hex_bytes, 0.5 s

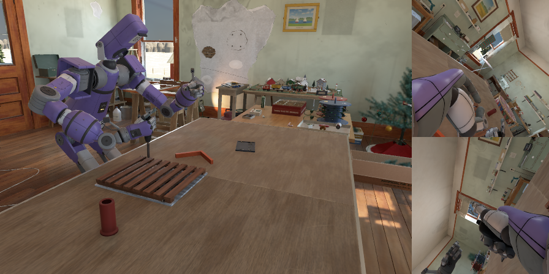R -215 278 1201, 42 -30 86, 88 -10 -47, 0, tips 67 95 79, 21 35 77, 5 30 65, -11 29 62. L -86 188 1365, -62 7 -78, -79 -6 61, 2, tips 17 -35 107, 18 -60 108, 7 -44 74, -10 -41 66. Base. Camera 1237, 1 29 96, 100 -2 0

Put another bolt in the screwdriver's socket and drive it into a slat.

800800800800800800FFF800800800800800800800800800800800800800800800800800800F9D800800800800800800800800800800800800800800800
